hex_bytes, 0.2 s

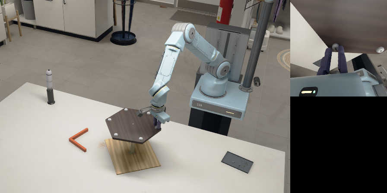R 114 1045 1326, 0 100 0, -59 0 81, 18. Base. Camera 1266, 3 56 83, 100 -6 0

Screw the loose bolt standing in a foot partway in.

7FF7D8801800800800BEC800800800
